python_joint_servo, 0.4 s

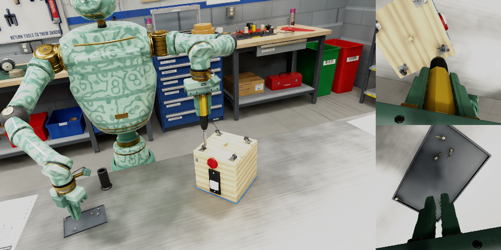R joints 65 27 -84 65 94 -85 -80, 530 -209 50, 0 0 -100, 59 81 0, 9. L joints 94 52 -81 96 132 -122 86, 491 291 333, -1 0 -100, 0 -100 0, 28. Torso joints 382. Base. Camera 1318 51 730, -87 19 -46, 26 96 -9
right.servo_j([1.135, 0.478, -1.473, 1.131, 1.636, -1.486, -1.389])
right.gripper.move(0.009)
left.servo_j([1.633, 0.902, -1.415, 1.674, 2.305, -2.122, 1.507])
left.gripper.move(0.028)
torso.move(0.382)
base.move(0.000, 0.000, 0.000)

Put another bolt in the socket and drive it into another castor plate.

right.gripper.move(0.010)
left.servo_j([1.613, 0.904, -1.412, 1.678, 2.281, -2.104, 1.496])
left.gripper.move(0.000)
